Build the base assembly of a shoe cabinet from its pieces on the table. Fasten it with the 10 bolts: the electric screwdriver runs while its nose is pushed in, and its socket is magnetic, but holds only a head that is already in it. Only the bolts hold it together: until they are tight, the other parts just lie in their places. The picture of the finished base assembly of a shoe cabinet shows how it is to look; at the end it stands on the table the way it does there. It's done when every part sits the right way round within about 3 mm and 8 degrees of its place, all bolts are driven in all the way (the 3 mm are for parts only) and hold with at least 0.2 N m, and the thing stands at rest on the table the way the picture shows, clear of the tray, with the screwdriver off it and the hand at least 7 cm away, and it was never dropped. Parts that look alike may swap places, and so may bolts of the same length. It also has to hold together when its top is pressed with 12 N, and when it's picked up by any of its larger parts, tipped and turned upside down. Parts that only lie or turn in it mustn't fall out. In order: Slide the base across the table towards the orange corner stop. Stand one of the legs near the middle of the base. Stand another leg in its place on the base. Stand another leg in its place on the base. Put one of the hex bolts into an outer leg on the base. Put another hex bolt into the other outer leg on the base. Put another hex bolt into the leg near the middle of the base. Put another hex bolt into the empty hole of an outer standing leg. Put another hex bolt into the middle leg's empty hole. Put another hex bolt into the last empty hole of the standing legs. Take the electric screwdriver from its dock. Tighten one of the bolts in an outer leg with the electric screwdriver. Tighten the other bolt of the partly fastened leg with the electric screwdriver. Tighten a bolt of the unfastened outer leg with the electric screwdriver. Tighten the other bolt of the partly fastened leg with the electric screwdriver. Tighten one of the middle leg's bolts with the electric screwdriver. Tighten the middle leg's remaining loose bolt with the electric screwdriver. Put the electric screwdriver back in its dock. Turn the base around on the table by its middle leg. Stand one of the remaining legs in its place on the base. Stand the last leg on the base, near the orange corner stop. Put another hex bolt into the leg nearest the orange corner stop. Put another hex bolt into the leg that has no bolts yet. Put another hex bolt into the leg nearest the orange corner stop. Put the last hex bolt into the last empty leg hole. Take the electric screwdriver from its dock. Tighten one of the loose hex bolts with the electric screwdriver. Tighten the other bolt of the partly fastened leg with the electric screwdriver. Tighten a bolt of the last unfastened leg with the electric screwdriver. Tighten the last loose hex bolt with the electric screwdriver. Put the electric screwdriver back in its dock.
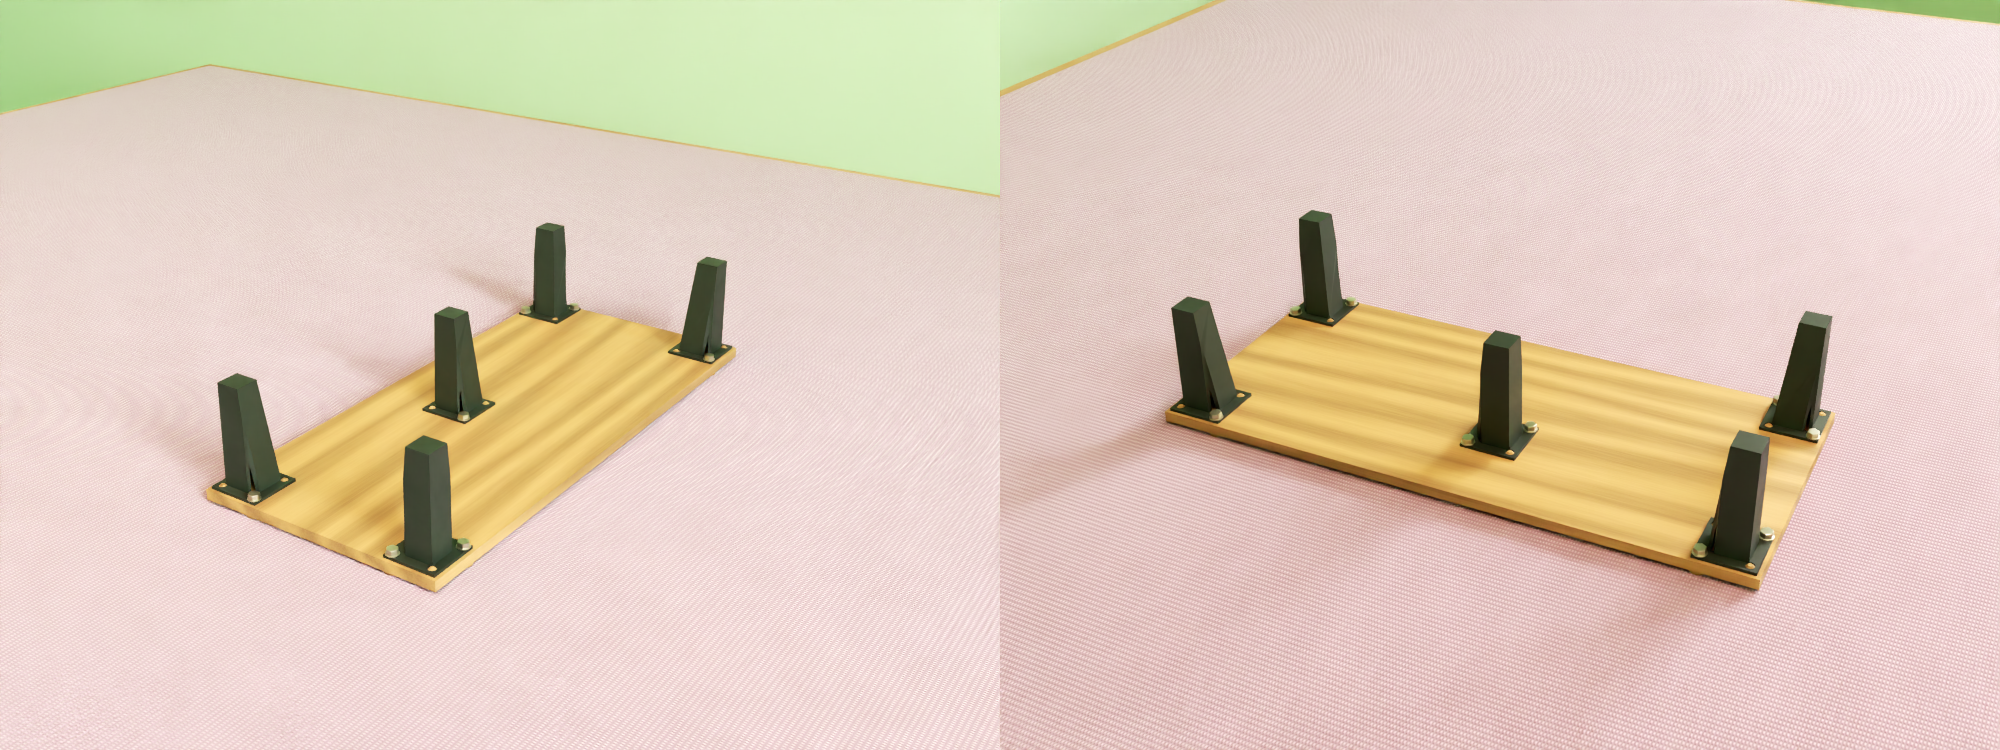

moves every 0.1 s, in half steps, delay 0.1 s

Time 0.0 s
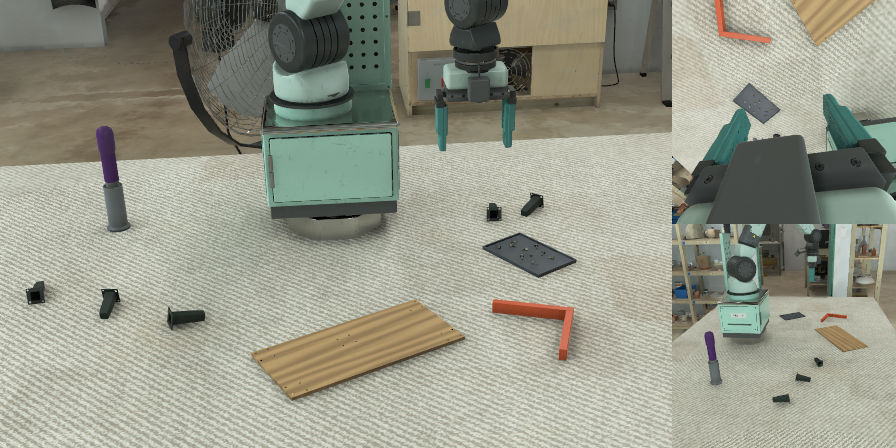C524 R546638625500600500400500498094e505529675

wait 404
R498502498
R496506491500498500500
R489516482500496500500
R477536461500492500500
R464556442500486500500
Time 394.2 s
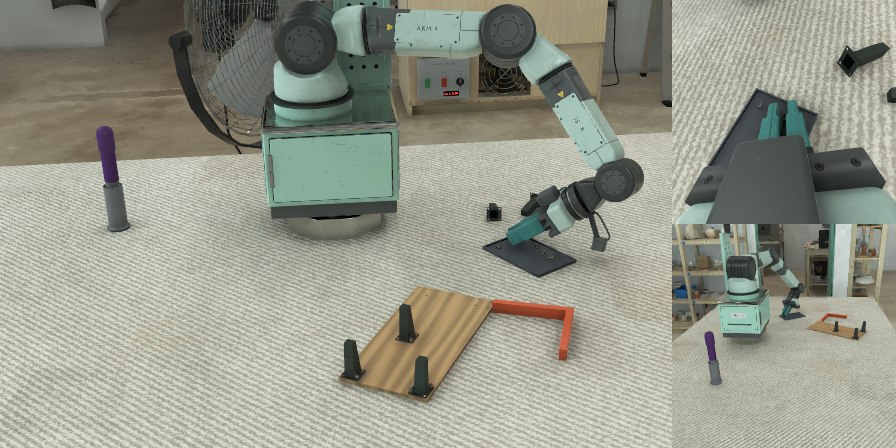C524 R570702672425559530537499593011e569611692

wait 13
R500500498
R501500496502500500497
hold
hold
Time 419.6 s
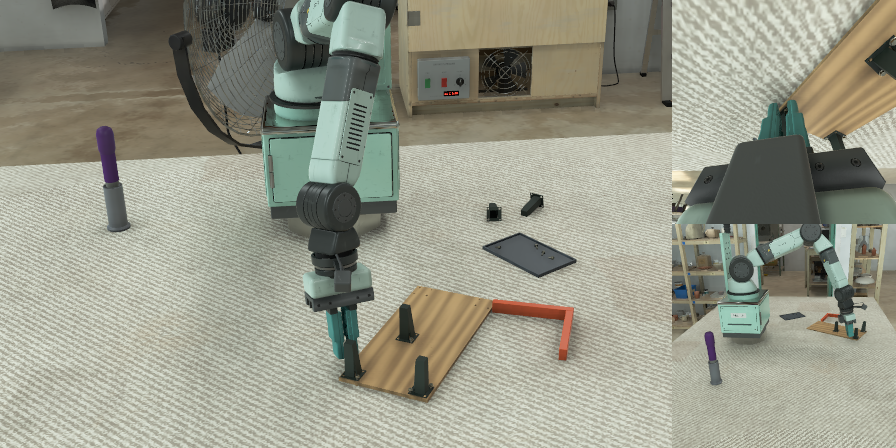C524 R490698571507598480595500531011e502573626

R440404515502504502500
R421412518501506504500
R413428516501508506500
R408444513499508506500
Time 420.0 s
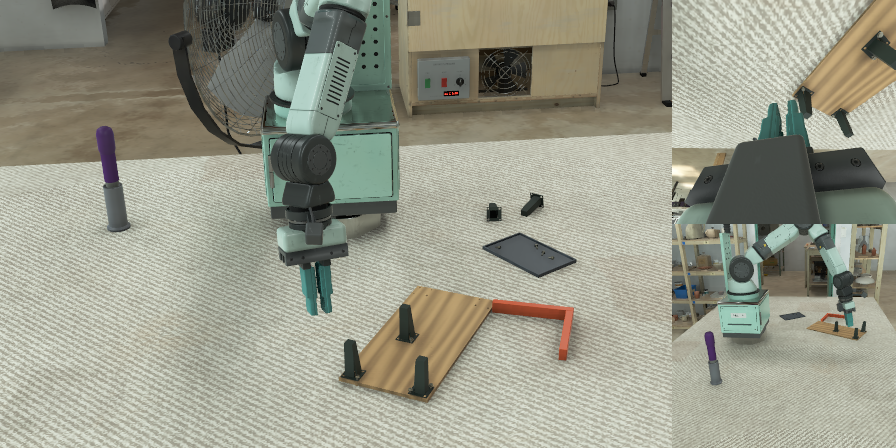C524 R479680574505598480596501528011e500560633

R410456512501506504500
R409458509501506504500
R411456510501506506500
R409456509501506506500
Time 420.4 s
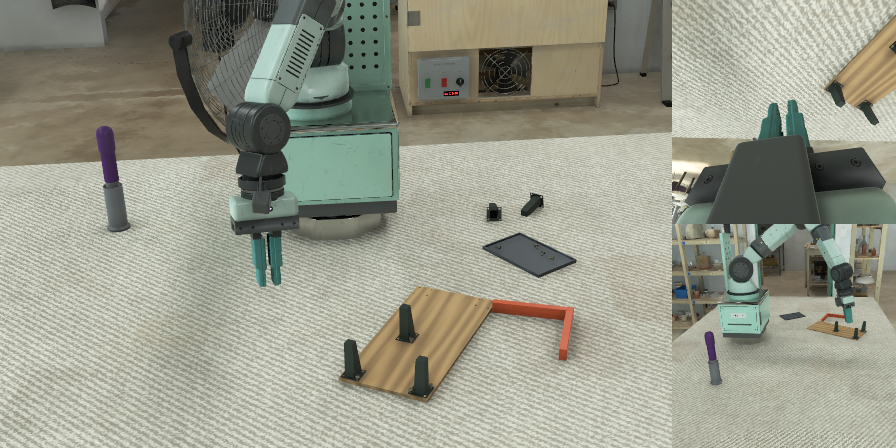C524 R461669577500598480597505524011e493554636

R412460512501504504540
R408458513501504504540
R409458518501506506540
R409456519501506506527
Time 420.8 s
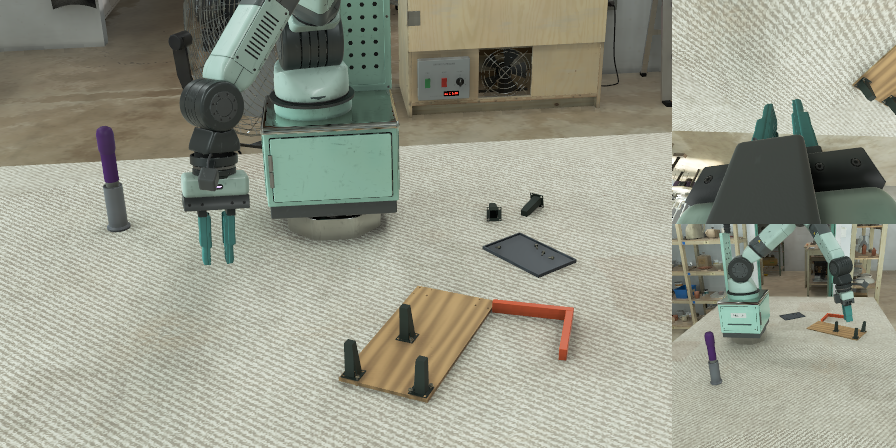C524 R442661579496598480598508520030e486551638

R410458524
R412460524501504504500
R413460528501504504500
R414462533501502504500
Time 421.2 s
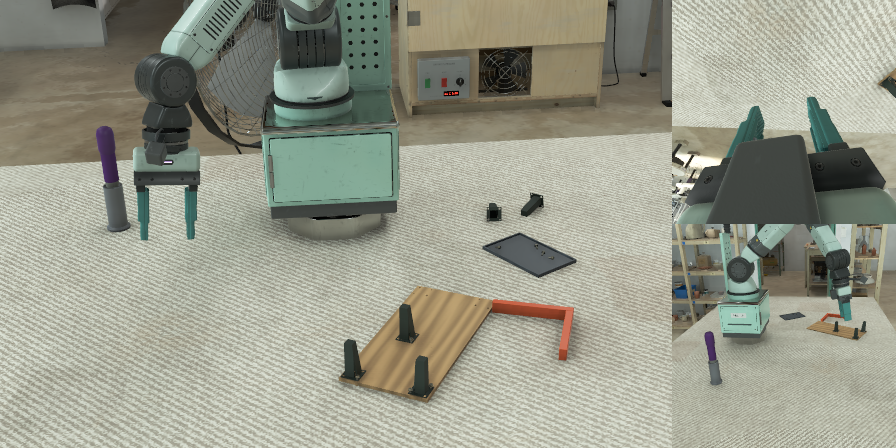C524 R423652584492598481598511517057e478548640

R416464537501502504500
R420466538501502504500
R417468541501502504500
R417470543503500505500
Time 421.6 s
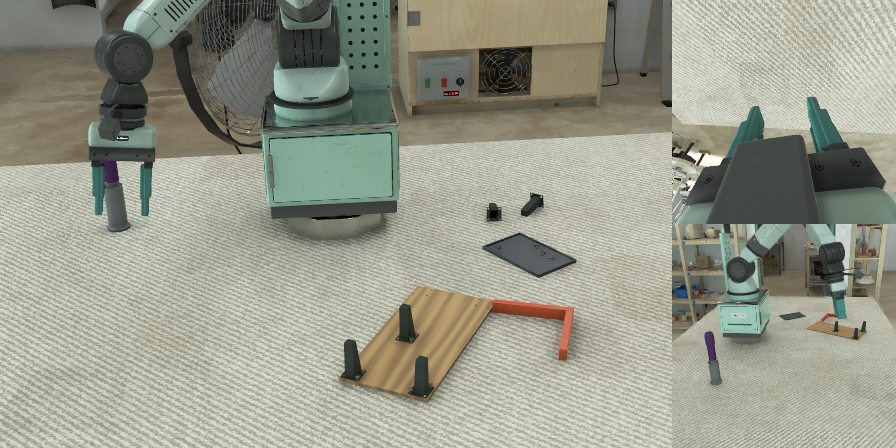C524 R406644591489598482598514515057e471546642

R416470547
R419470552504500503500
R423472555504500503500
R426474557504498503500
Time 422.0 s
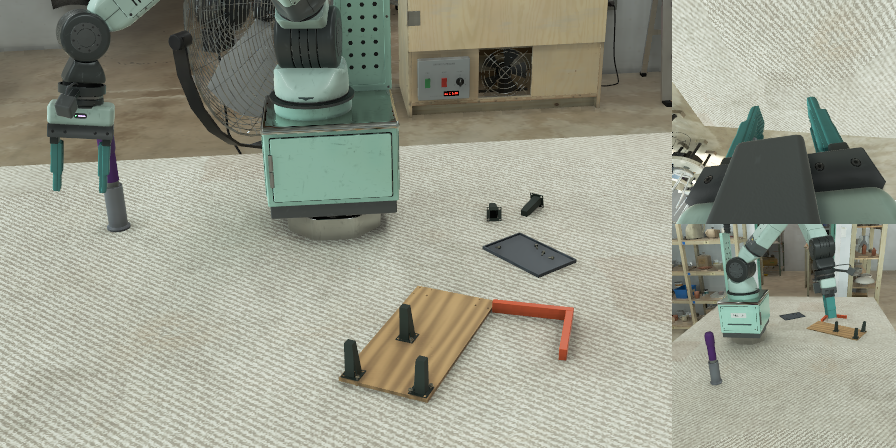C524 R389638600487598484597516516057e462545645

R429472564504496503500
R434474569504496503500e466496518
R437476574504496501500
R440478578504496501500
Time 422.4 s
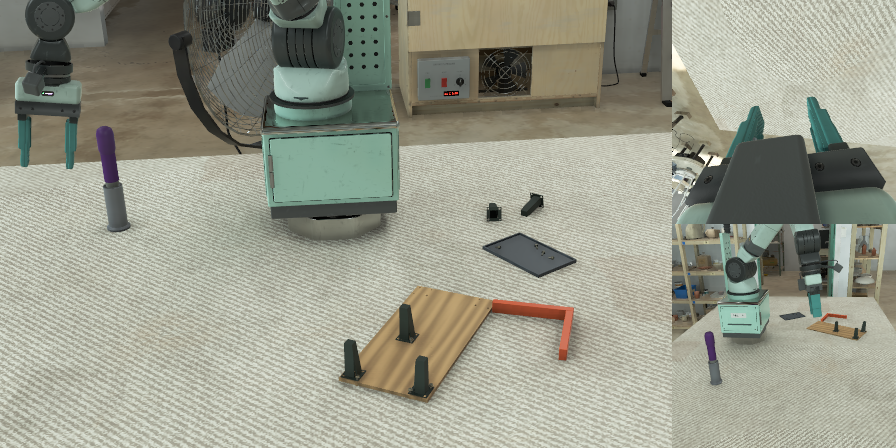C524 R375632613485598486597517518057e454544649

R446482581504496501500
R453486585506496499500
R458492592507494497500
R466494593507494497500
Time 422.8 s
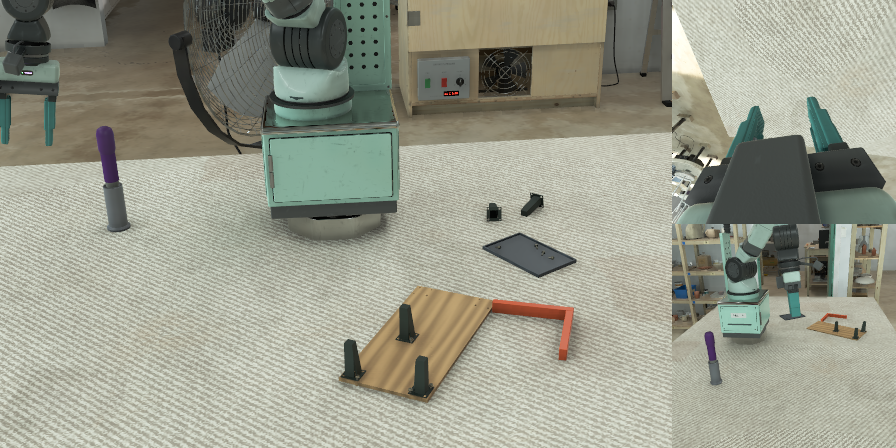C524 R363629630486598488596517522057e447543654

R476500595505494497500
R482502598505494497500
R488504597505494497500
R498508595507494497500
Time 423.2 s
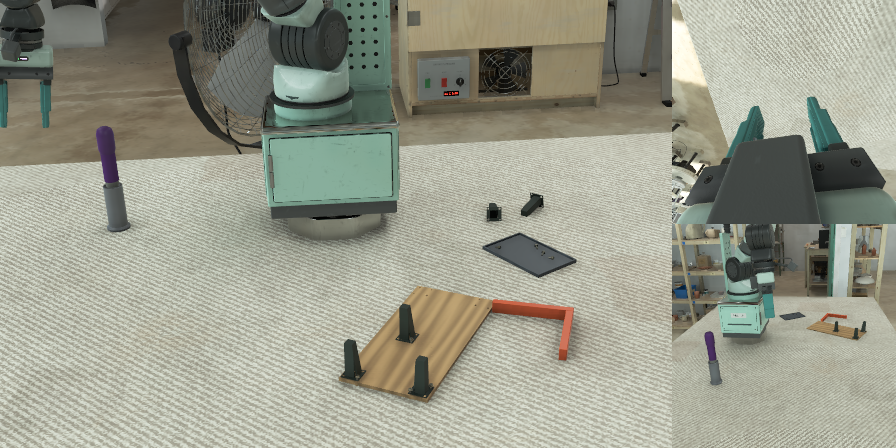C524 R358628650488599491595514527057e441541661

R506512597507496495500
R513516594505496495500
R518518597505496495500
R523522594503496494500
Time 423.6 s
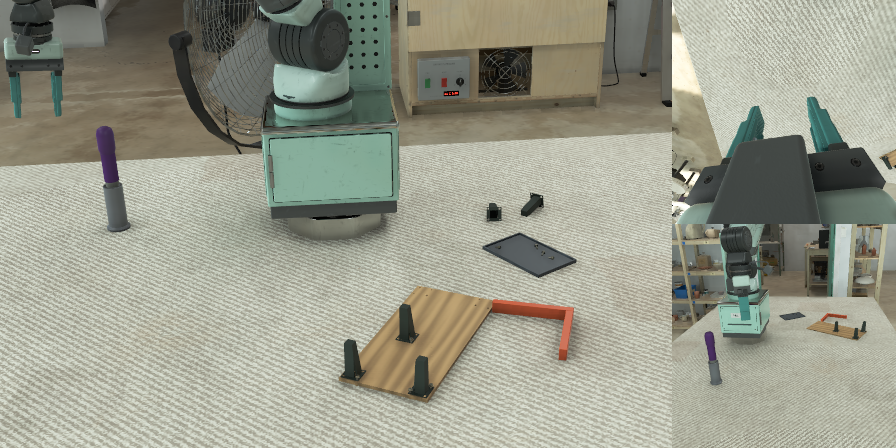C524 R358630669491599495595510531057e438538668

R530528591503498493500
R536530590503500493500
R541530587505500495500
R543532587505500495500
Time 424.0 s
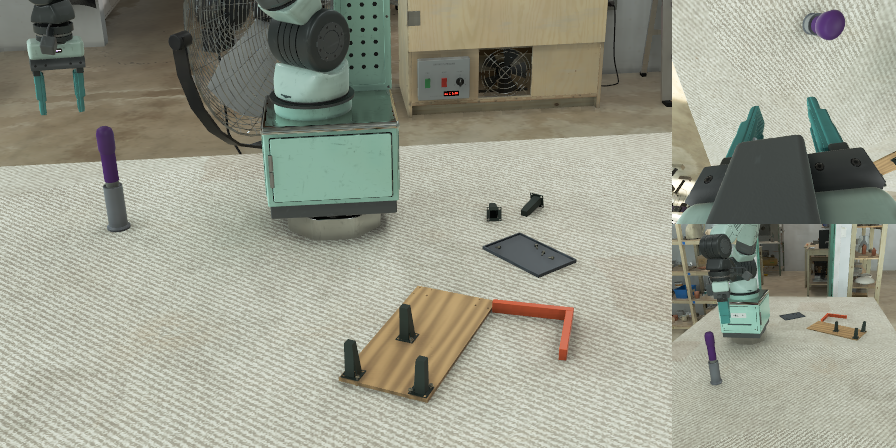C524 R364636688496600497594505532057e436536674

R542532579503500494500
R538532570503502494500
R530534555
R517536530
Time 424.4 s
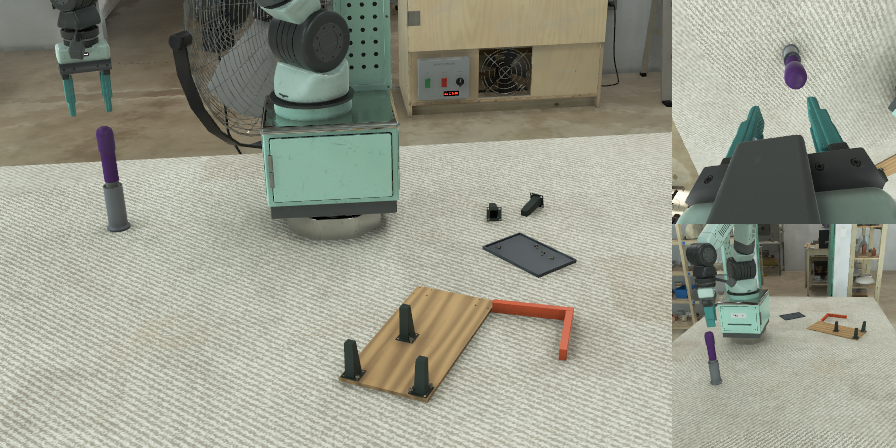C524 R373642705499600499595501532057e434535680

R508530512
R504520503
hold
R500502500
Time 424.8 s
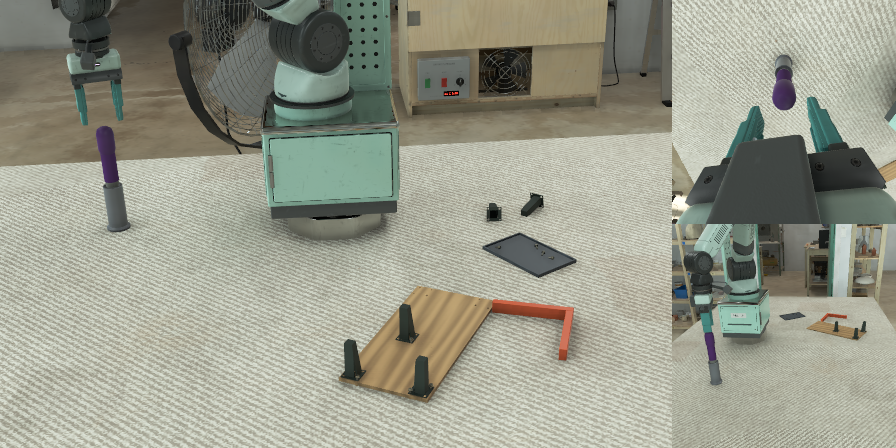C524 R375648709500600500595501532057e431536681

hold
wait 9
R500502500
R500510500
R500522502
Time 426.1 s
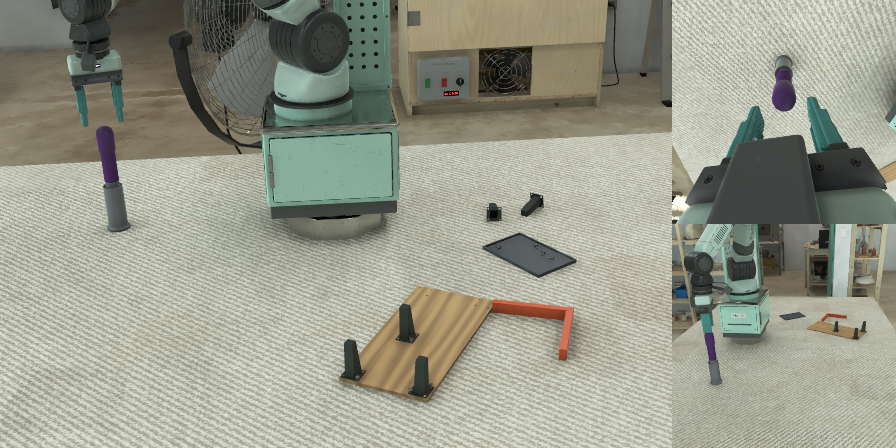C524 R375649709499600500595501532057e431537681

R500542502
R500560502500500500496
R500568502
R502562500500500500488
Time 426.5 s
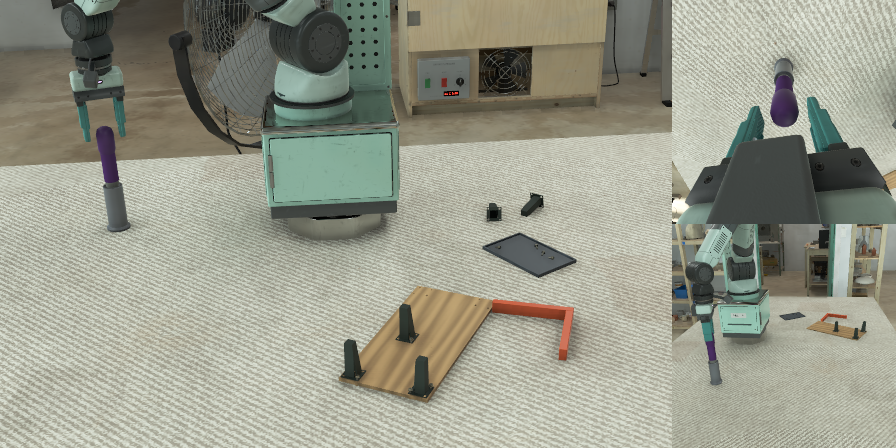C524 R375658709500600500595500532057e426540681

R502548500
R500532500
R498516500
hold
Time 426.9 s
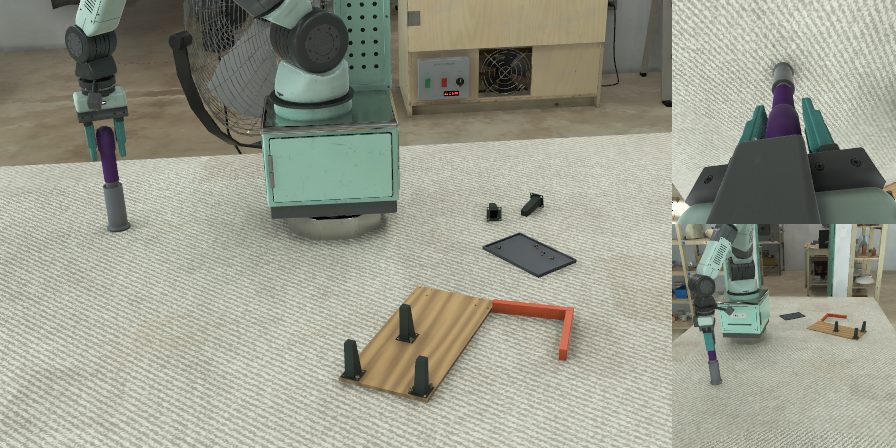C524 R375667709500600500595500532045e419545681

hold
R500500500500500500460
R500500500500500500460
R500500500500500500460
R500500500500500500490
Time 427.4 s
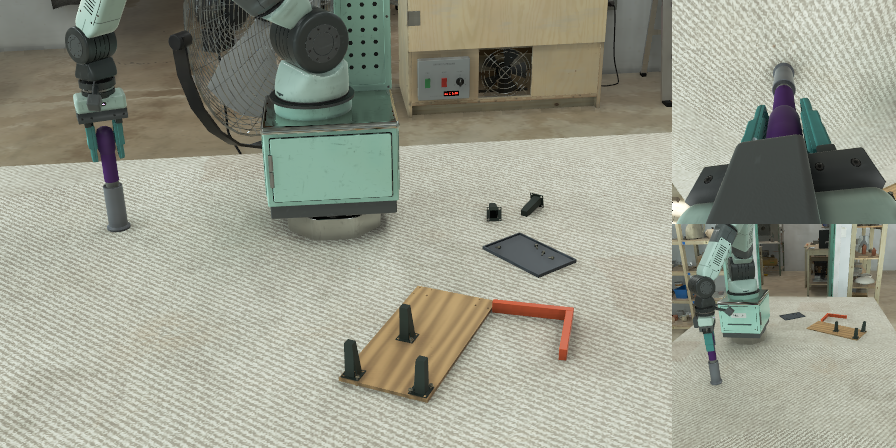C524 R375668709500600500595500532035e419546681

R500500500500500500490
R500500500500500500490
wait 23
R500498500
R500490500
R500474500
R500446500
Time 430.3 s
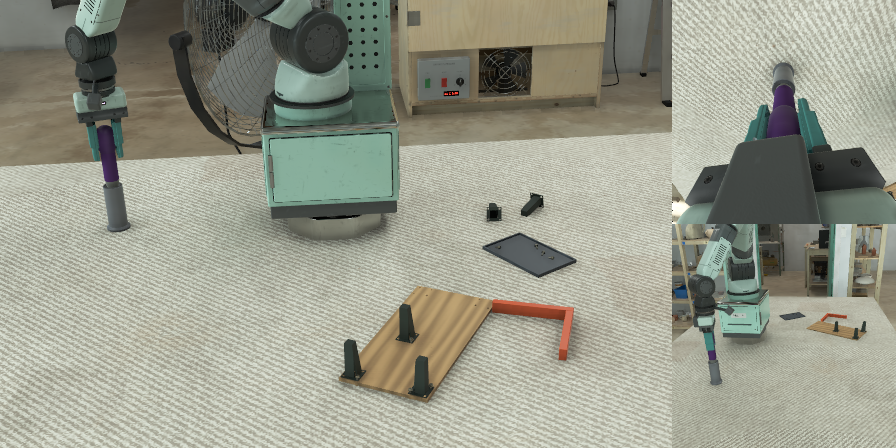C524 R375667709500600500595500532035e419545681

R500420502
R500408500
R500408498
R499410494
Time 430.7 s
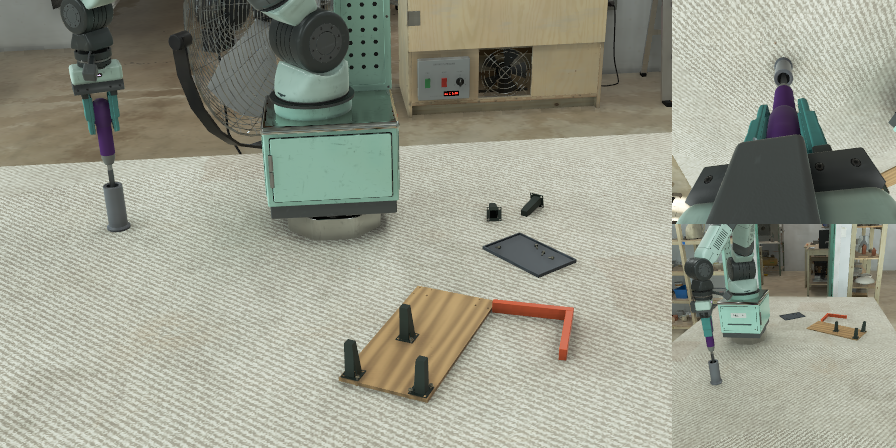C524 R375651709500600500595500532035e428539681

R498420487500496500500
R499446463500488500500
R500474433500478500500
R505496407500468500500
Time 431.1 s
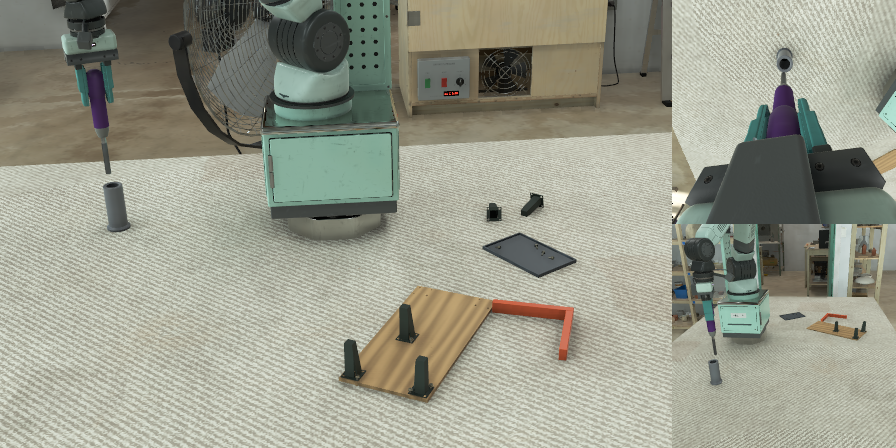C524 R375637704500600500593500537035e438532681

R509506396500464500500
R517512387500462500500
R524512384498462500500
R529512387498462500500
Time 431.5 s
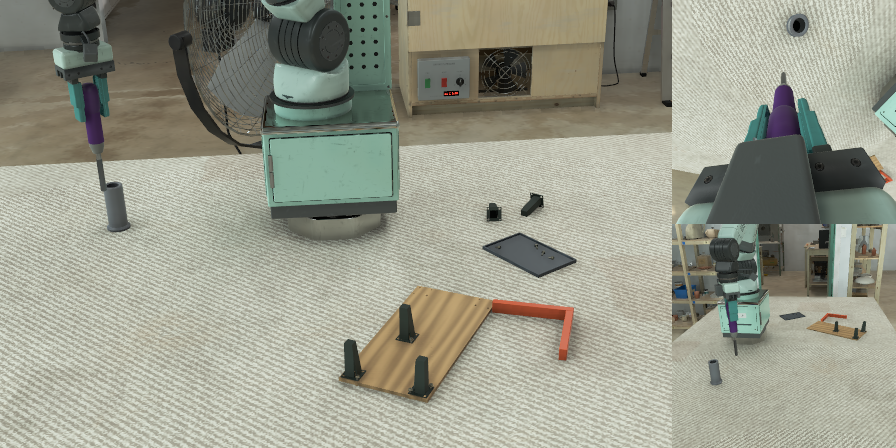C524 R378639683500600500581500559035e443532676

R531512390500462500500
R534512393500462500500
R540512398500464500500
R543510400498464500500
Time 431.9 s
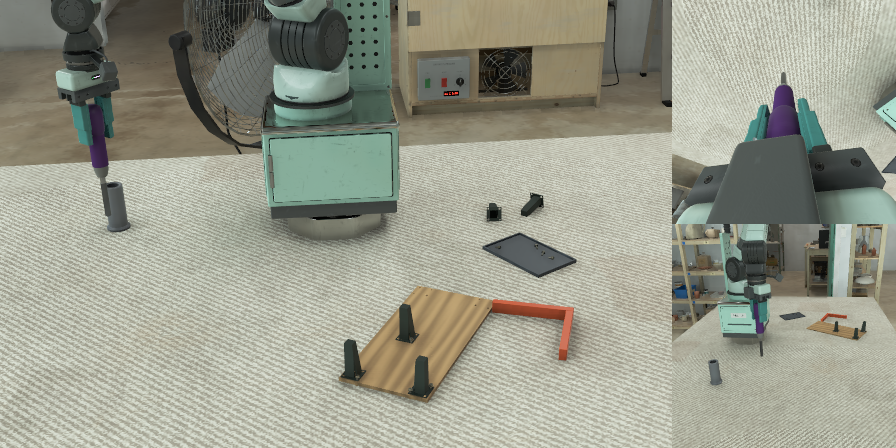C524 R384642660500600500562500578035e448533670

R547508399500464500500
R549506401500464500500
R553506402500464500500
R557508405498466500500
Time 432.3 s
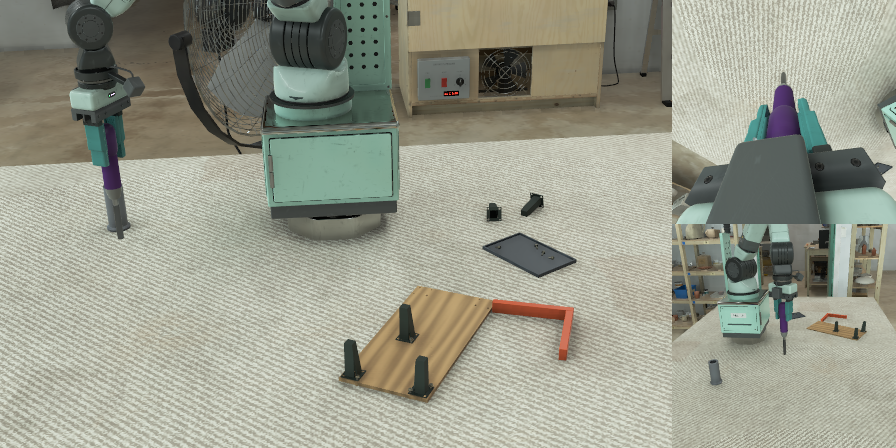C524 R394644640500600500540500592035e453534664

R562508406498466500500
R568508409500466500500
R572508410500466500500
R576510410500466500500
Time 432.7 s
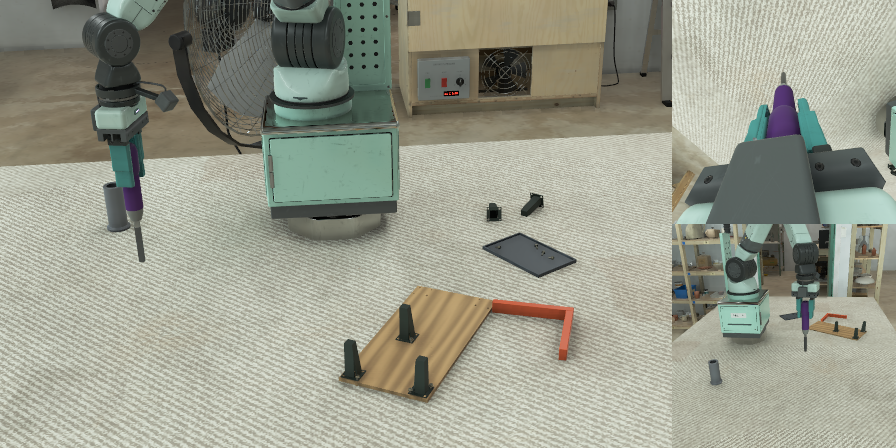C524 R408646620500600500517500599035e459535658

R579508415500466498500
R582508420500466498500
R584508422500466500500
R587508429498468500500
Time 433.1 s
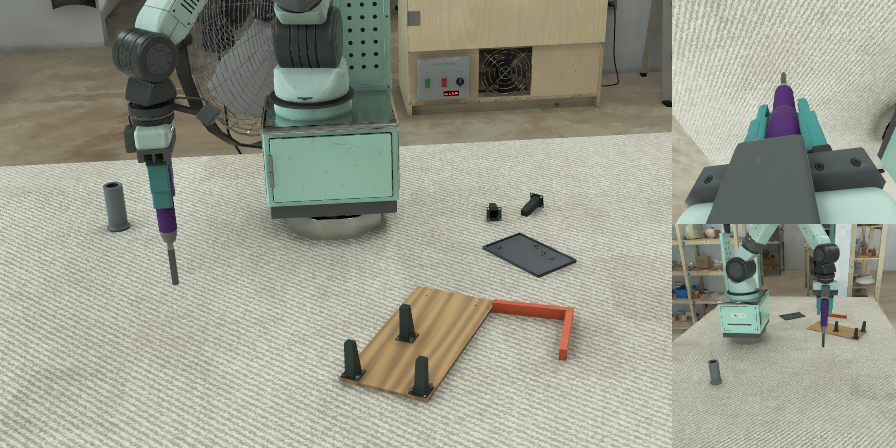C524 R424648603501600500492500600035e465538652

R590508433498468500500
R591508440500470500500
R597508441500468500500
R600508446500468500500
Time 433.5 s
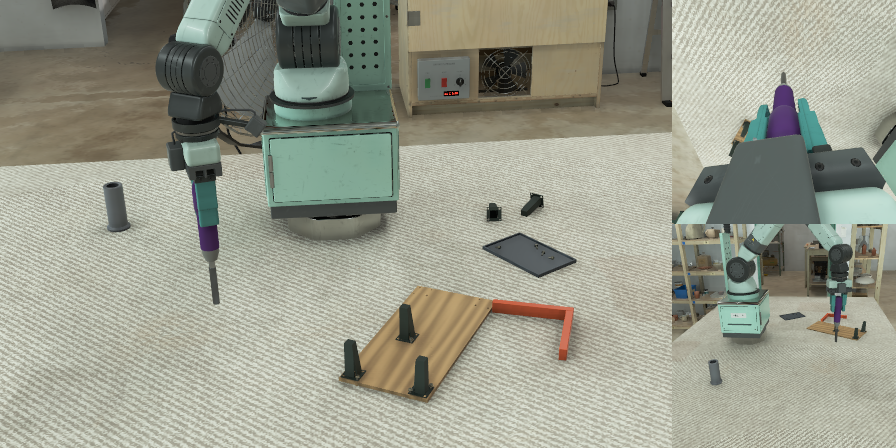C524 R442650590500600500470500596035e472541647

R601506448500470500500
R605506453500470500500
R606506457498470500500
R607508463498472500500
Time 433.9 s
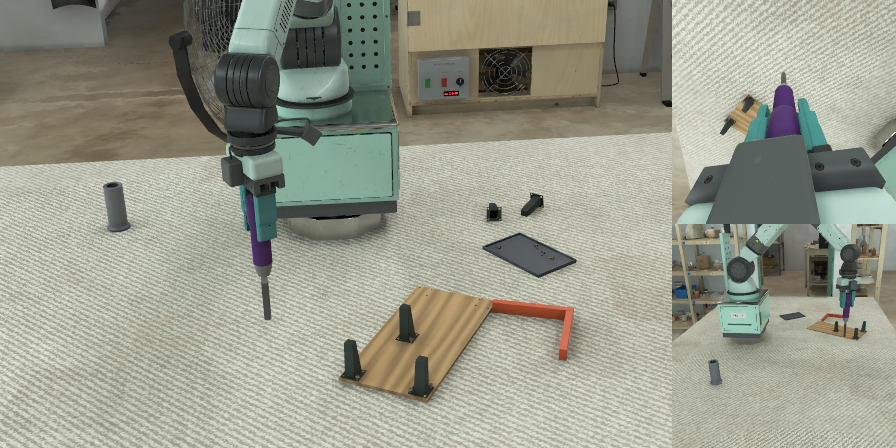C524 R464652580500600500450500587035e481545643

R606510465500472500500e550522483
R602516464500474500500
R581522468500480500500
R554534474500488498500
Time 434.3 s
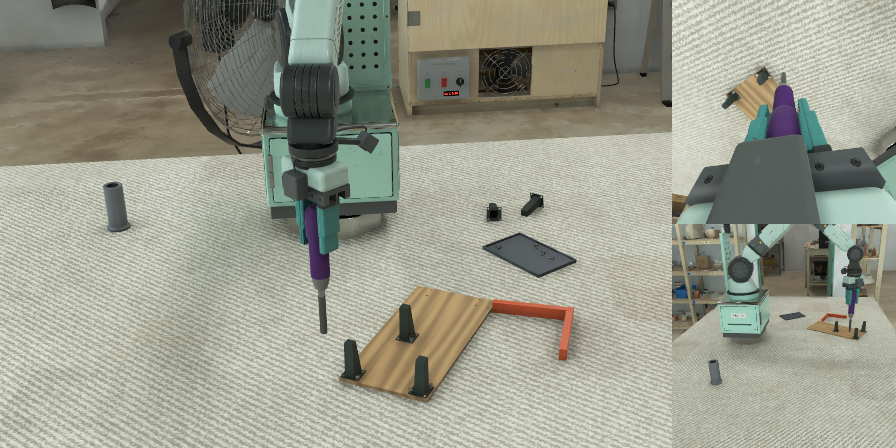C524 R484655572500600500435500576035e490549640

R528542479
R509534485
R504520491
R501506494
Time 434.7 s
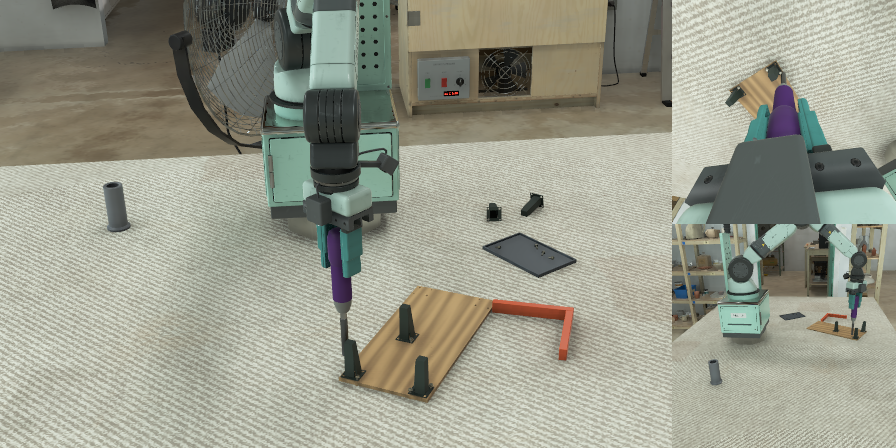C524 R490662568501600501432500573035e493556635

R500502500
hold
hold
hold
hold
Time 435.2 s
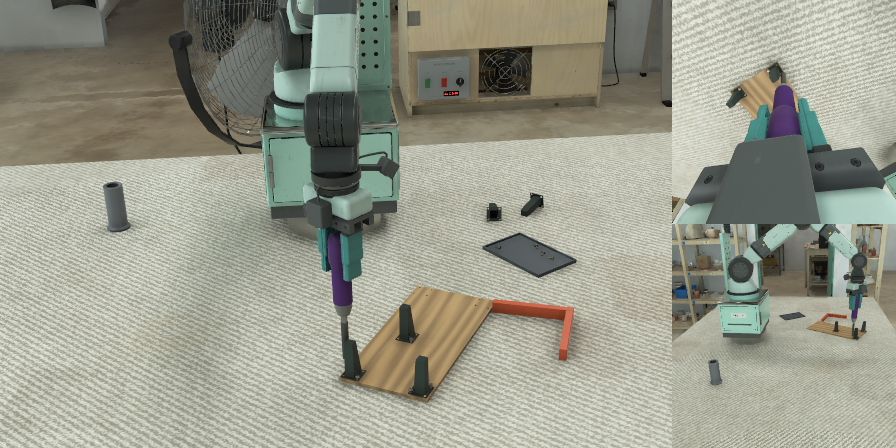C524 R490663568501600500432500573035e493556634

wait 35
R500500498
R504502499
R507506497
R506506499
R502506500
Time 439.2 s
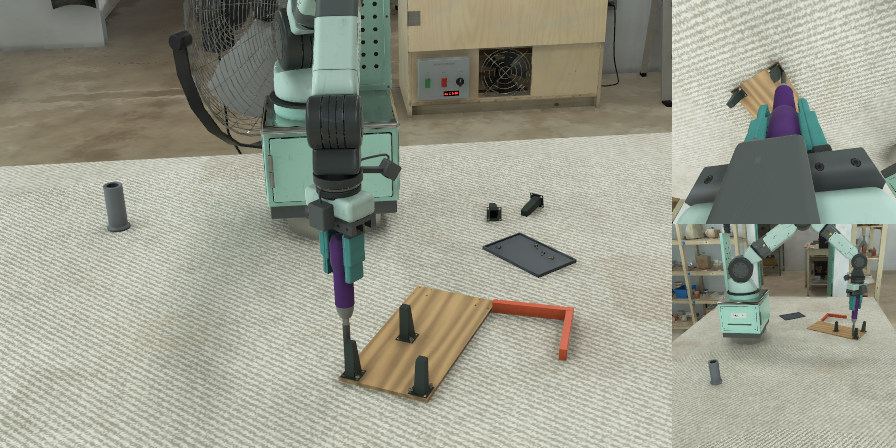C524 R491664568501600500432500573035e494557634

R502506502
R500506500
R500504500
R498502500
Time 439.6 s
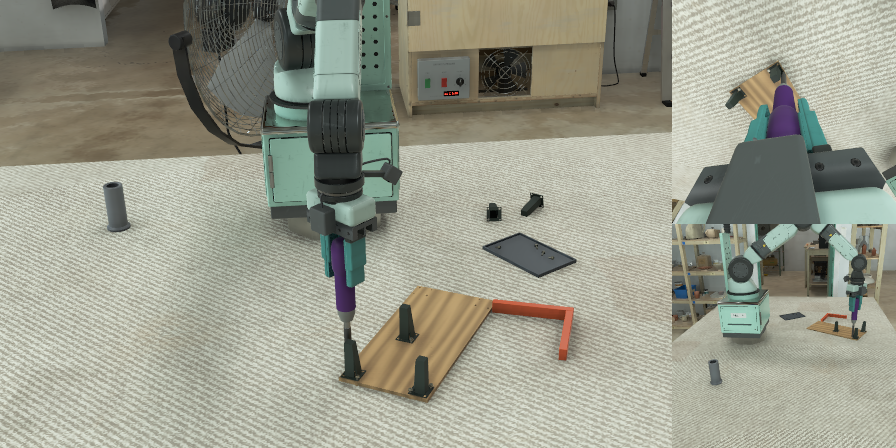C524 R491665568501600500432500573035e494558633

R500502500
R500498500
hold
hold
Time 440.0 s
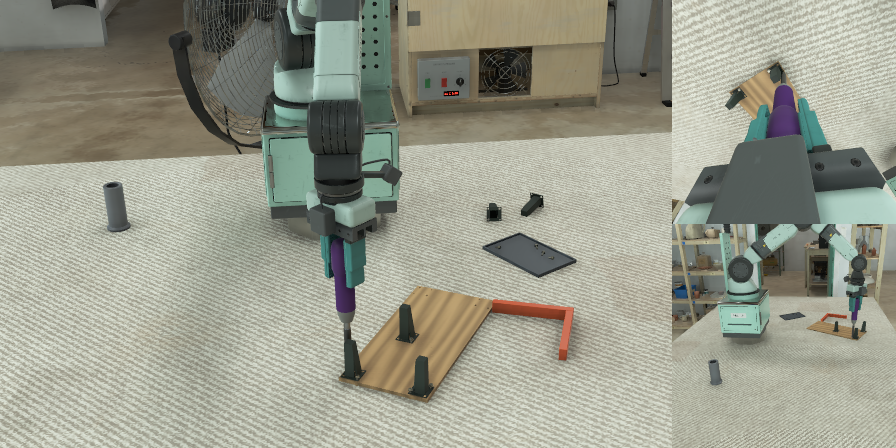C524 R491665568501600500432500573035e494558633

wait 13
R502500500
hold
R502502502
hold
R502504502
